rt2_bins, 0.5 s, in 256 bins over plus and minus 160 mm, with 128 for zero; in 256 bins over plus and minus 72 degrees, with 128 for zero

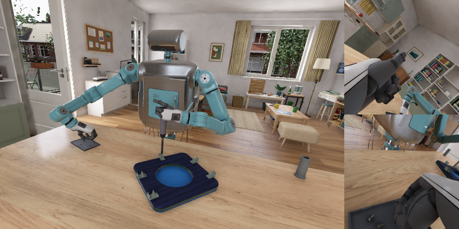R 393 -350 20, -25 -7 -96, -40 92 4, 0, tips 18 39 106, 19 52 108, 7 44 67. L 398 54 281, -35 -93 9, -94 34 -4, 0, tips 66 -95 80, 22 -33 66, 4 -30 62. Base. Camera 1108 356 497, -91 -27 -30, -31 95 7

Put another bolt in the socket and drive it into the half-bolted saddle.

0 129 131 151 128 128 125 255 128 128 128 128 128 128 128 128 128 130 125 165 127 128 125 255 128 128 128 128 128 128 128 128 128 128 128 128
